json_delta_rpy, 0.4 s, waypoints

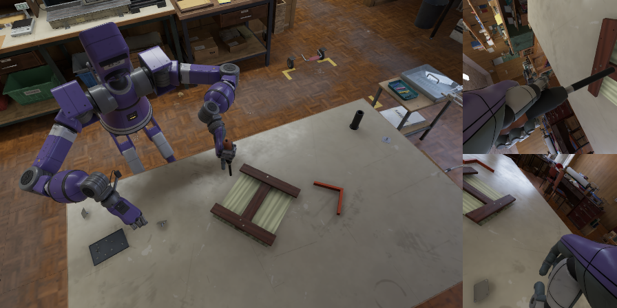R 556 -211 173, 0 0 -100, 94 34 0, 5, tips 18 33 106, 18 61 108, 6 44 74, -10 40 66. L 638 219 298, 81 48 -33, -48 87 10, 0, tips 66 -96 78, 21 -30 73, 5 -26 65, -11 -25 60. Base. Camera 1135 -140 1119, -52 33 -79, 59 80 -5

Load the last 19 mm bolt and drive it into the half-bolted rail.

{"right": {"position": {"x": -0.3, "y": -0.1, "z": -0.1}, "thumb": {"thumb_x": 0.1, "thumb_y": 0.1, "thumb_z": 0.0}, "index": {"index_x": 0.0, "index_y": -0.1, "index_z": -0.1}, "middle": {"middle_x": 0.0, "middle_y": 0.1, "middle_z": 0.2}, "ring": {"ring_x": 0.0, "ring_y": 0.0, "ring_z": 0.1}}, "left": {"position": {"x": -13.3, "y": -67.7, "z": 13.7}, "rotation": {"roll": -0.2, "pitch": 0.5, "yaw": -6.1}, "thumb": {"thumb_x": -1.1, "thumb_y": 0.2, "thumb_z": 1.2}, "index": {"index_x": 0.0, "index_y": 0.1, "index_z": -4.1}, "middle": {"middle_x": 0.2, "middle_y": -3.5, "middle_z": -3.8}, "ring": {"ring_x": -0.1, "ring_y": -3.2, "ring_z": -4.7}}}
